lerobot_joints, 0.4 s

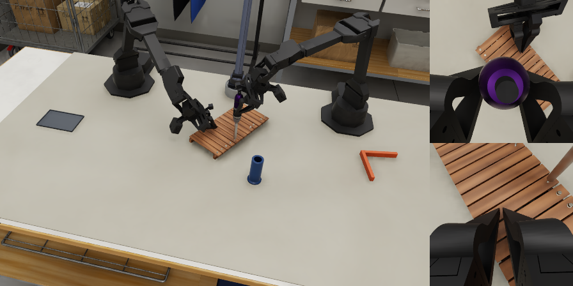R joints 47 27 99 50 53 -104, 286 -39 35, -32 55 -77, 87 50 0, 4. L joints 54 12 90 12 54 -26, 325 46 161, 11 -43 -90, -97 -26 0, 30. Camera 1261 138 887, -72 -12 -69, -21 98 4
{"right_j1.pos": 47.5, "right_j2.pos": 27.0, "right_j3.pos": 99.0, "right_j4.pos": 50.0, "right_j5.pos": 52.8, "right_j6.pos": -103.7, "right_grip.pos": 6, "left_j1.pos": 54.2, "left_j2.pos": 12.3, "left_j3.pos": 90.1, "left_j4.pos": 11.6, "left_j5.pos": 53.6, "left_j6.pos": -25.9, "left_grip.pos": 45}

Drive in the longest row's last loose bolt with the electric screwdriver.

{"right_j1.pos": 47.5, "right_j2.pos": 27.0, "right_j3.pos": 99.0, "right_j4.pos": 50.0, "right_j5.pos": 52.8, "right_j6.pos": -103.7, "right_grip.pos": 6, "left_j1.pos": 54.0, "left_j2.pos": 12.3, "left_j3.pos": 90.1, "left_j4.pos": 11.7, "left_j5.pos": 53.4, "left_j6.pos": -25.6, "left_grip.pos": 38}
